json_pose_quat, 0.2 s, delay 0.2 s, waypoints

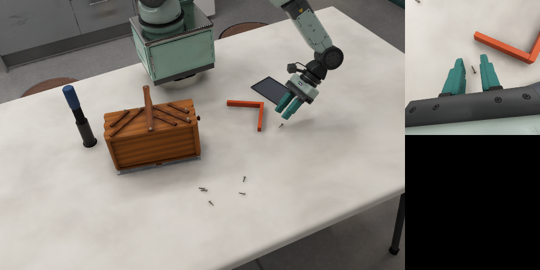R 437 214 58, 5 -70 -71, -100 -7 -1, 28. Camera 1240 -337 920, -67 22 -70, 39 92 -8
{"arm": {"position": [0.437, 0.214, 0.058], "rotation": [0.258, 0.675, -0.632, 0.279], "gripper": 0.028}}

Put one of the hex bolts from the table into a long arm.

{"arm": {"position": [0.439, 0.216, 0.046], "rotation": [0.269, 0.720, -0.521, 0.372]}}
